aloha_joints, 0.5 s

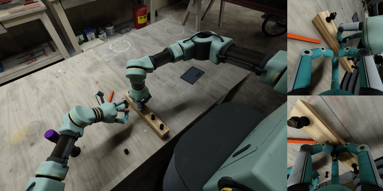R joints 81 7 -96 82 -128 98 27, 502 30 63, 0 0 -100, -95 -32 0, 7, tips 0 -13 132, 10 6 132, -9 5 132. L joints 57 47 -70 94 -83 60 -78, 508 108 94, 5 -81 -59, 4 -58 81, 12, tips 0 14 133, 12 -7 132, -12 -7 132. Torso joints 339. Base. Camera 151 245 661, 51 -35 -78, -61 -79 -5
[0.989, 0.826, -1.214, 1.634, -1.449, 1.042, -1.354, 0.08, 0.000, 0.014, 0.133, 0.012, -0.007, 0.132, -0.012, -0.007, 0.132, 1.419, 0.119, -1.673, 1.423, -2.229, 1.717, 0.468, 0.05, 0.000, -0.013, 0.132, 0.010, 0.006, 0.132, -0.009, 0.005, 0.132, 0.339, 0.000, 0.000, 0.000]

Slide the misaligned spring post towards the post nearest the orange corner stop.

[0.989, 0.825, -1.214, 1.634, -1.449, 1.042, -1.354, 0.08, 0.000, 0.014, 0.132, 0.012, -0.007, 0.132, -0.012, -0.007, 0.132, 1.419, 0.117, -1.674, 1.420, -2.229, 1.716, 0.467, 0.00, 0.000, -0.011, 0.131, 0.007, 0.004, 0.130, -0.006, 0.004, 0.130, 0.339, 0.000, 0.000, 0.000]
